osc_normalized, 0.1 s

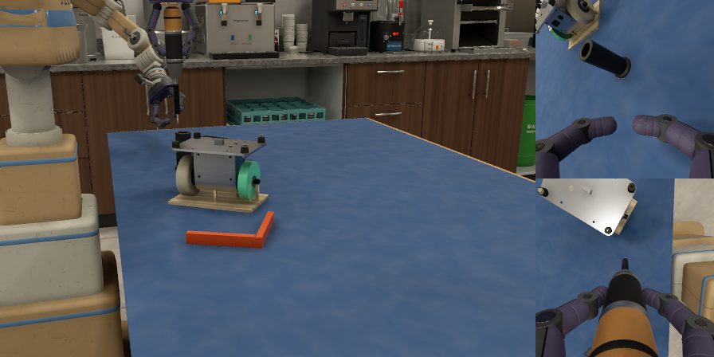R 323 -189 1065, 1 1 -100, -99 12 -1, 29, tips 0 -23 146, 0 23 146. L 346 104 859, 14 -76 -64, -65 41 -64, 13, tips 0 15 130, 0 -15 131. Base. Camera 157 -1473 1139, 27 92 -27, 96 -28 0

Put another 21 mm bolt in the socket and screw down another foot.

[-0.015, -0.099, 0.012, 0.000, 0.000, 0.000, 0.77, 0.000, 0.000, 0.000, 0.000, 0.000, 0.000, -0.002, 0.072, 0.006, 0.147, -0.098, -0.132, 0.80, 0.000, 0.000, 0.000, 0.000, 0.000, 0.000, 0.000, 0.000, 0.000]
